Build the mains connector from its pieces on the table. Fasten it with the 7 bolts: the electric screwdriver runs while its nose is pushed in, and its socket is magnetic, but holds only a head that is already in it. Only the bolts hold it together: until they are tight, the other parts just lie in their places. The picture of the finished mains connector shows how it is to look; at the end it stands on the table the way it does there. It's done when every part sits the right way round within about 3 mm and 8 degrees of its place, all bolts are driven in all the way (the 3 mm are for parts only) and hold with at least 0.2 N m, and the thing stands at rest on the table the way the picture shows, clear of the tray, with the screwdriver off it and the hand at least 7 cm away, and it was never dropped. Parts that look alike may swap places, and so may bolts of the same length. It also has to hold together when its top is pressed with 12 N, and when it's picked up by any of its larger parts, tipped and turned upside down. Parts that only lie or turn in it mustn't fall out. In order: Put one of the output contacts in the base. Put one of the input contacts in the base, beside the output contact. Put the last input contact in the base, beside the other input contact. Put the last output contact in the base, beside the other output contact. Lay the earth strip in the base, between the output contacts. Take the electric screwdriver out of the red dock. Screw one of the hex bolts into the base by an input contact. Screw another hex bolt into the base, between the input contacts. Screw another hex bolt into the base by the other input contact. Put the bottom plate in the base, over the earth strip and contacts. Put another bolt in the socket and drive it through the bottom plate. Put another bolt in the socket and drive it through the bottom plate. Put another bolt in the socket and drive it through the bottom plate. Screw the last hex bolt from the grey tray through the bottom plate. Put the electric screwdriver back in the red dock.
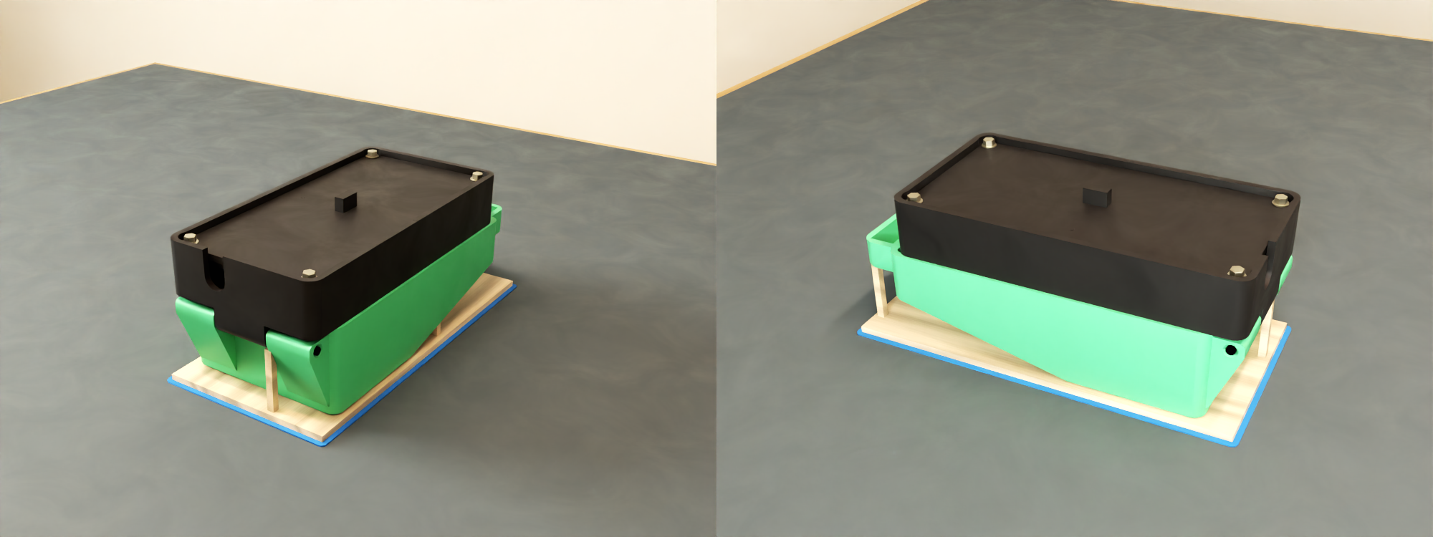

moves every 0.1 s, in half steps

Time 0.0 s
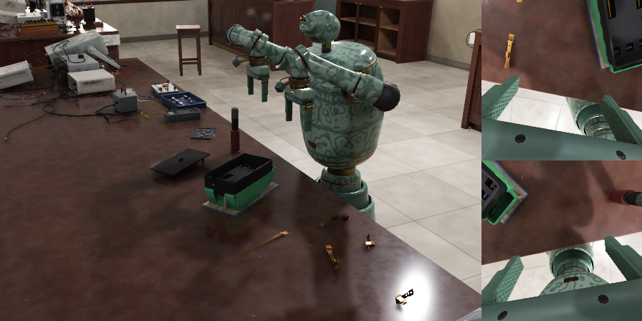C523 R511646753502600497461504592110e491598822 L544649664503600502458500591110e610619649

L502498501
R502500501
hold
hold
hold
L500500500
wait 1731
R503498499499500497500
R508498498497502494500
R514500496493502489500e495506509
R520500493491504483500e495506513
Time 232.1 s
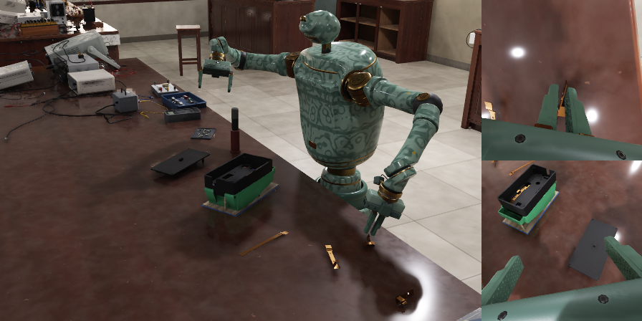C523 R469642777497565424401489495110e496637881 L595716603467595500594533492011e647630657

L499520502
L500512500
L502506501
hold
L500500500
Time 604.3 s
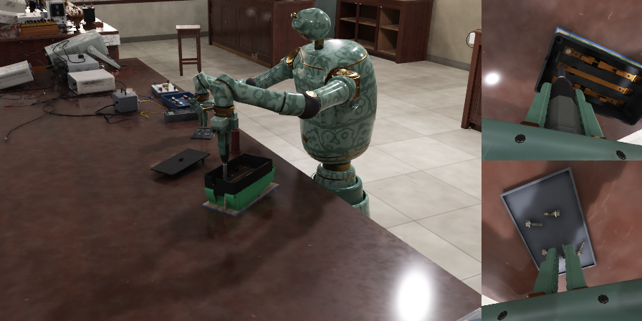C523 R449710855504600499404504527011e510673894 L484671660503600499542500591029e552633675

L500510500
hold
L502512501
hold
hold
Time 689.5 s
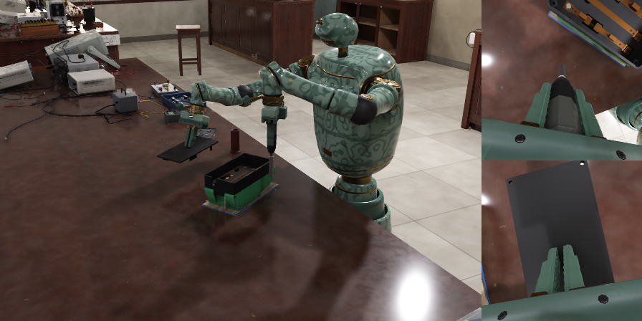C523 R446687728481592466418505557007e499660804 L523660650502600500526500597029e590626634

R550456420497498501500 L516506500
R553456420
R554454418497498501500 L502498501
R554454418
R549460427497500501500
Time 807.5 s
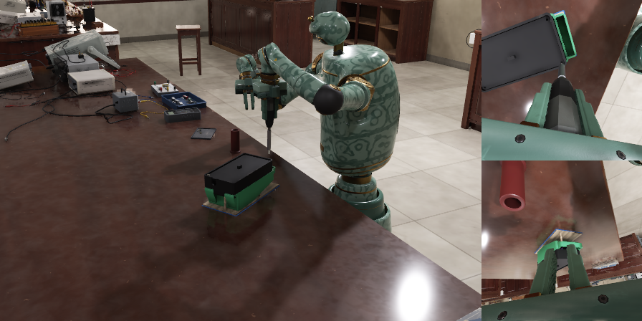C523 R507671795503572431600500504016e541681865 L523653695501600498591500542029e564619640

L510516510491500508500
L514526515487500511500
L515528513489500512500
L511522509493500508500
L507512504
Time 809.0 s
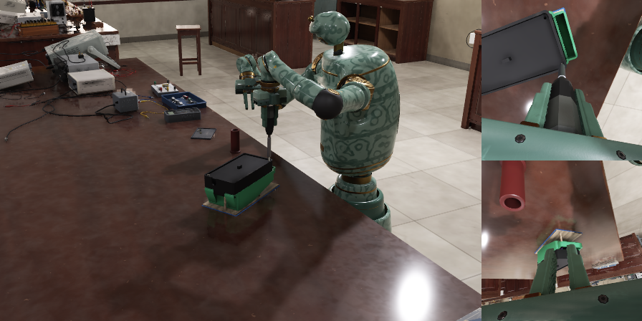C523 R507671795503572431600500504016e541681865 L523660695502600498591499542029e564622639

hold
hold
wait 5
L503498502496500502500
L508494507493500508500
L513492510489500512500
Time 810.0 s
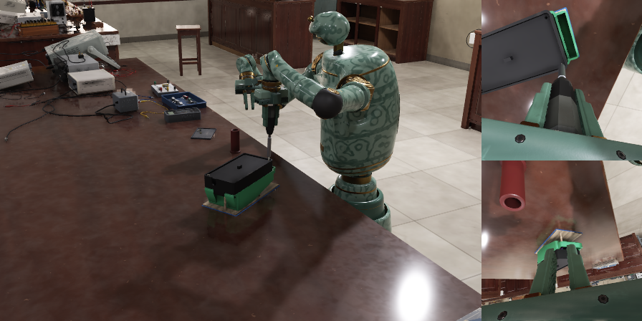C523 R507671795503572431600500504016e541681865 L523659696498600494591504542029e564622640

L515492513489500512500
L513498510492500509500
L507502504
L503502502
L503500502
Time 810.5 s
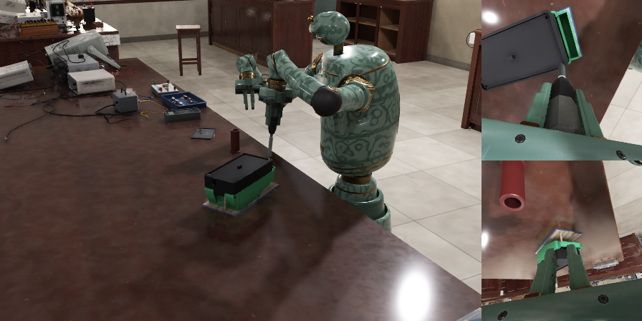C523 R507671795503572431600500504016e541681865 L525660697493599489590511542029e563620640

L500498500502500497500
L492498491508500491500
L487498486511500488500
L487500486510500490500
L492500491506500494500
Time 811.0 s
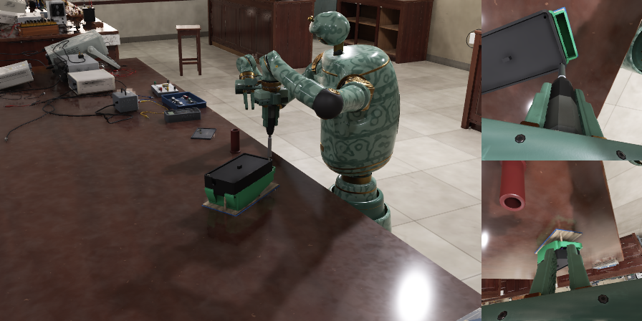C523 R507671795503572431600500504016e541681865 L523660695501600497591500542029e564622639

hold
L498500499
hold
hold
hold
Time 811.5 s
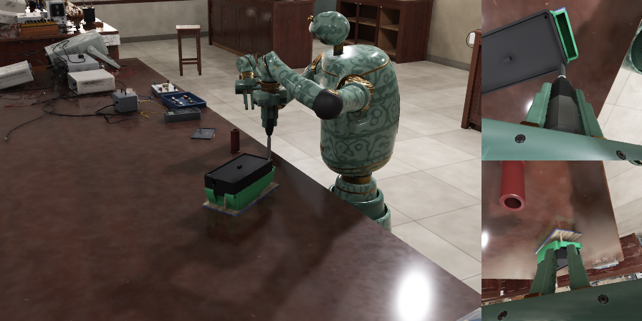C523 R507671795503572431600500504016e541681865 L523660695501600497591500542029e564622639

hold
hold
hold
hold
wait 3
L502500501
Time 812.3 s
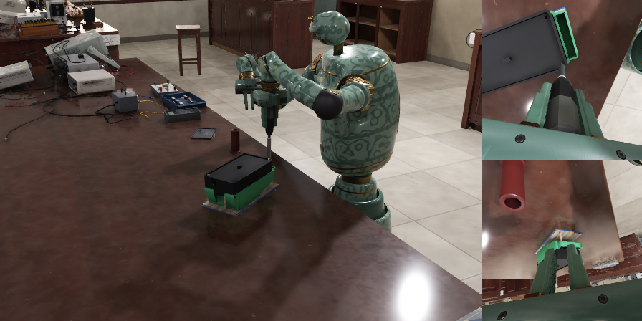C523 R507671795503572431600500504016e541681865 L523660695501600497591500542029e564622639

L502506501
L503510499
L501508498
L500508500
L500510500
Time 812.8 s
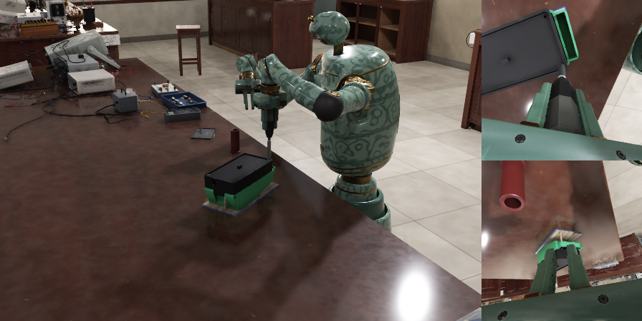C523 R507671795503572431600500504016e541681865 L523662695501600497591500542029e565624639

L500510500
L501508498
hold
L501506498
L501508498
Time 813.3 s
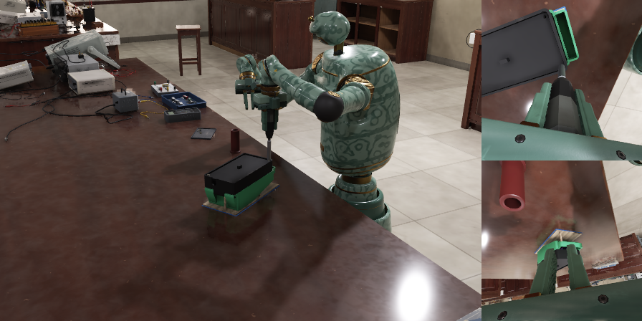C523 R507671795503572431600500504016e541681865 L523663695501600497591500542029e565624639

hold
hold
L500508500
hold
hold
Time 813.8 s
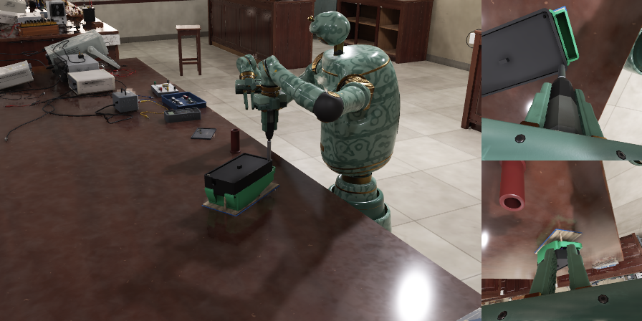C523 R507671795503572431600500504016e541681865 L523664695501600497591500542029e564625639

L501508498
hold
hold
hold
L501508498
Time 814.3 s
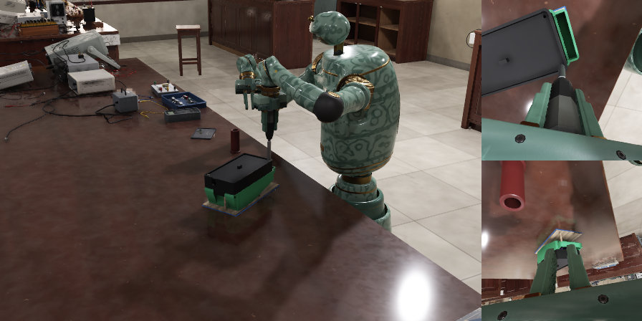C523 R507671795503572431600500504016e541681865 L523664695501600497591500542029e565625639

hold
L501508498
L500508500
L500508500
L501508498
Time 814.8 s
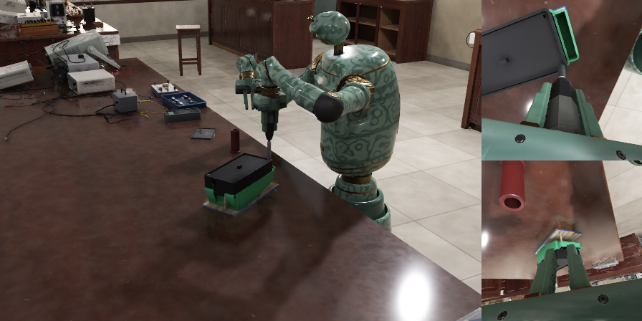C523 R507671795503572431600500504016e541681865 L523664695501600497591500542029e564625639

L501508498
hold
L500510500
hold
L501508498
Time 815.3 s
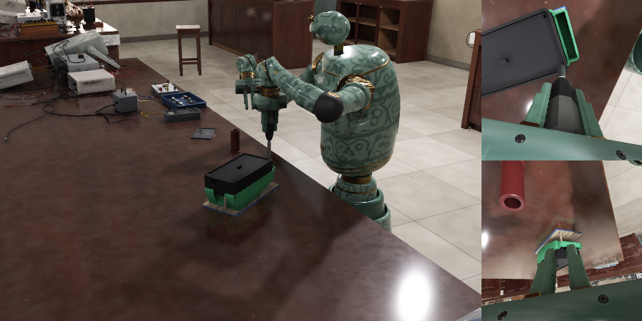C523 R507671795503572431600500504016e541681865 L523664695501600497591500542029e564625639

L501508498
hold
hold
L501510498
hold
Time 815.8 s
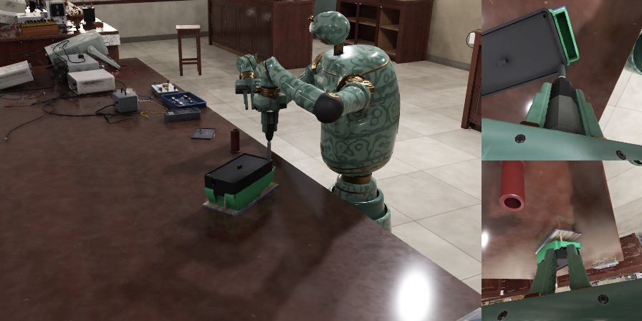C523 R507671795503572431600500504016e541681865 L523665695501600497591500542029e565625639

hold
hold
hold
hold
hold
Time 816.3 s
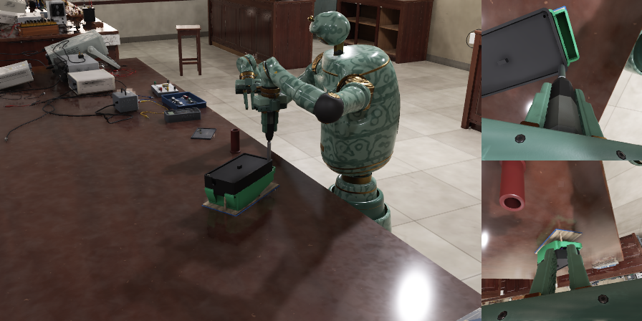C523 R507671795503572431600500504016e541681865 L523665695501600497591500542029e565625639

hold
hold
hold
Le508476498
hold
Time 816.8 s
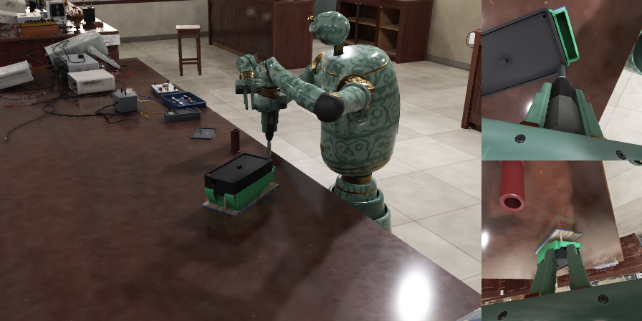C523 R507671795503572431600500504016e541681865 L523665695501600497591500542029e565623639

hold
hold
hold
hold
hold
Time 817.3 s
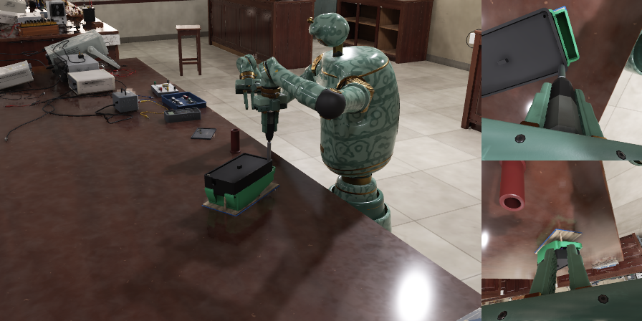C523 R507671795503572431600500504016e540682866 L523665695501600497591500542029e566622638

hold
hold
hold
hold
hold
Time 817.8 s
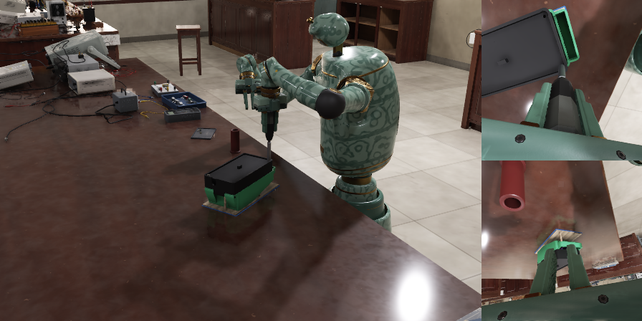C523 R507671795503572431600500504016e540682866 L523665695501600497591500542029e566622638

hold
hold
hold
hold
hold
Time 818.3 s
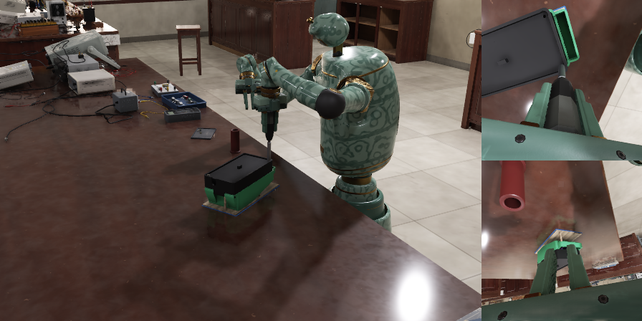C523 R507671795503572431600500504016e540682866 L523665695501600497591500542029e566622638

hold
hold
hold
hold
hold
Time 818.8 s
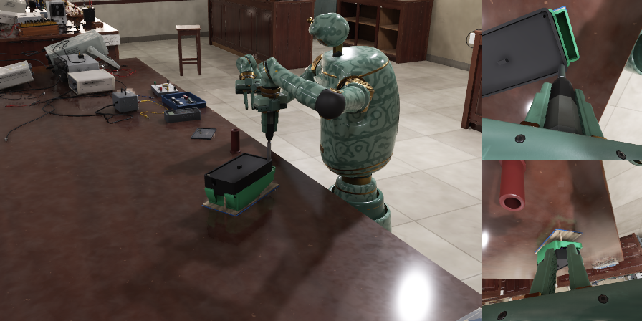C523 R507671795503572431600500504016e540682866 L523665695501600497591500542029e566622638

hold
hold
hold
hold
hold
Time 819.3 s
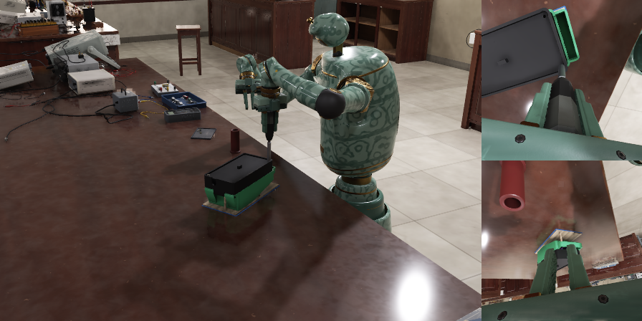C523 R507671795503572431600500504016e540682866 L523665695501600497591500542029e566622638

hold
hold
hold
hold
hold
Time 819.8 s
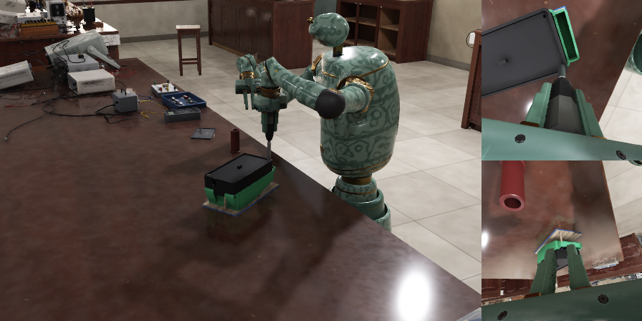C523 R507671795503572431600500504016e540682866 L523665695501600497591500542029e566622638

hold
hold
hold
hold
hold
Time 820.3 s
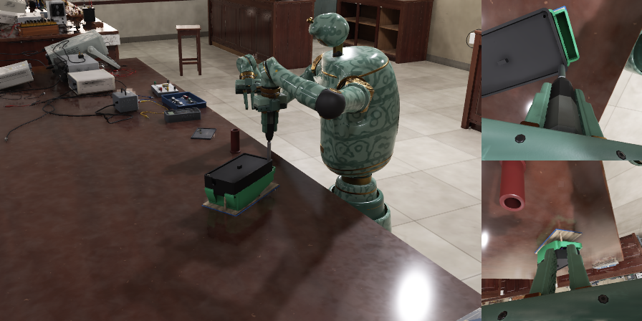C523 R507671795503572431600500504016e540682866 L523665695501600497591500542029e566622638

hold
hold
hold
hold
hold
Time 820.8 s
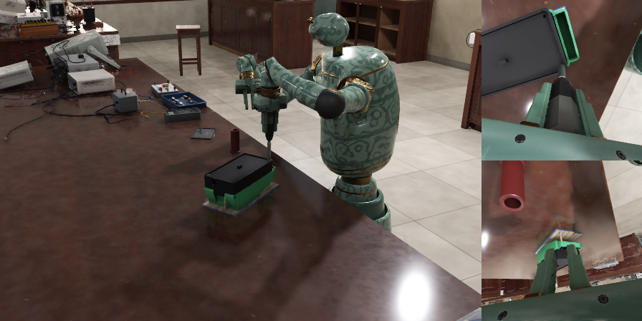C523 R507671795503572431600500504016e540682866 L523665695501600497591500542029e566622638

hold
hold
hold
hold
hold
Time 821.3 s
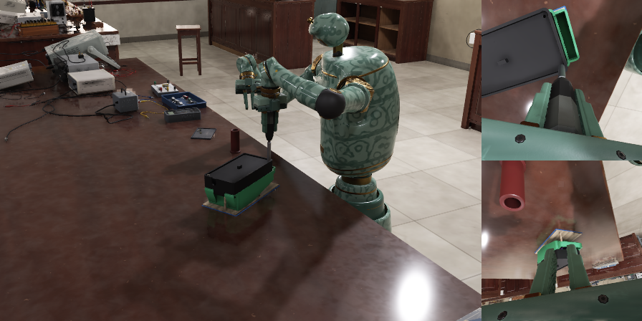C523 R507671795503572431600500504016e540682866 L523665695501600497591500542029e566622638

hold
hold
hold
hold
hold
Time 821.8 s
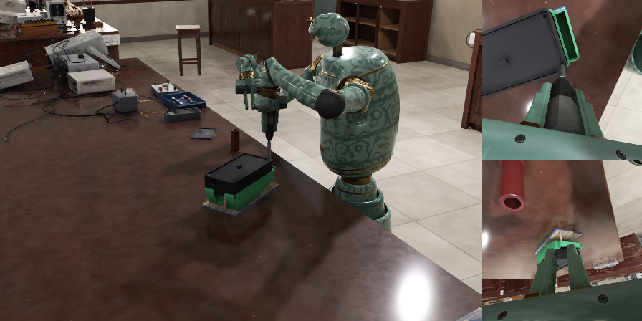C523 R507671795503572431600500504016e540682866 L523665695501600497591500542029e566622638

hold
hold
hold
hold
hold
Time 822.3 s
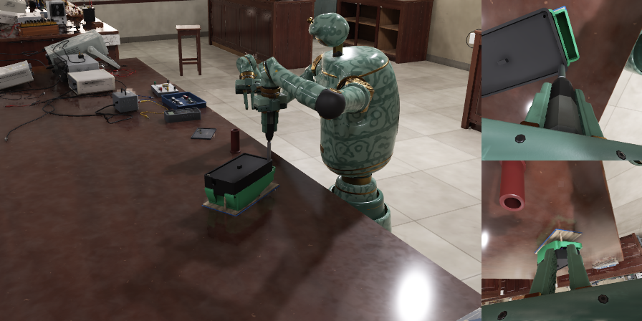C523 R507671795503572431600500504016e540682866 L523665695501600497591500542029e566622638

hold
hold
hold
hold
L500506500
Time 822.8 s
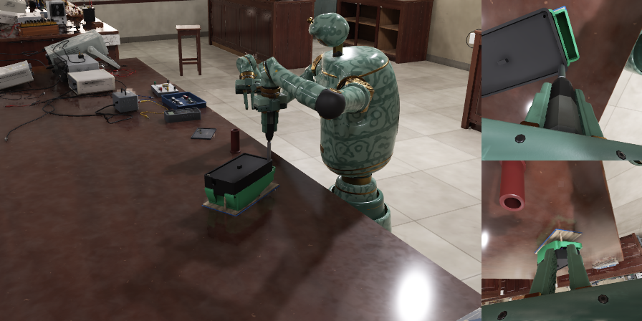C523 R507671795503572431600500504016e540682866 L523665695501600497591500542029e566622638

L500502500
L501494498
L501482498
L503468499
L502450501
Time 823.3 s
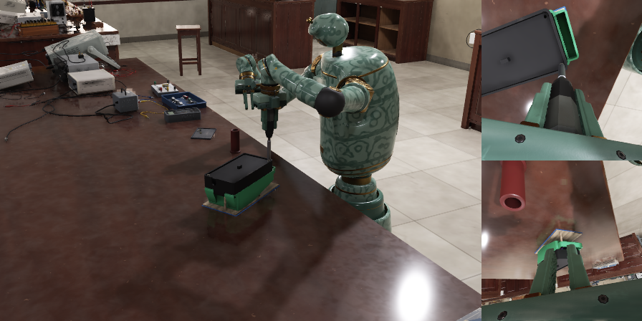C523 R507671795503572431600500504016e540682866 L523661695501600497591500542029e566620639

L502448501
L502460501
L502474501
hold
hold
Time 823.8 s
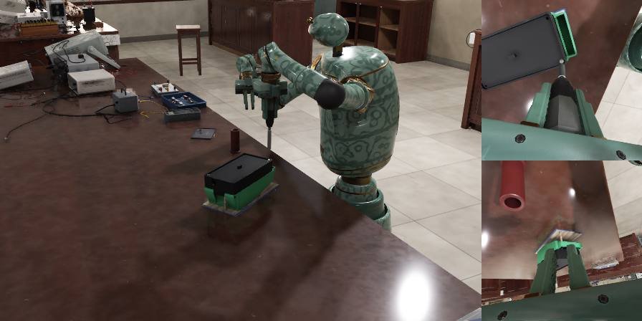C523 R507671795503572431600500504016e540682866 L523652695501600497591500542029e566615640

L500498500
hold
hold
hold
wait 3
B501495504
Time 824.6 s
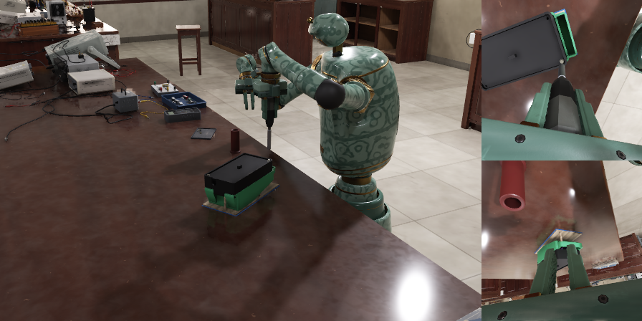C523 R507671795503572431600500505016e540682866 L523652695501600497591500542029e566615640

B505483512
B509468521
B513457528
B515449534
B516448536
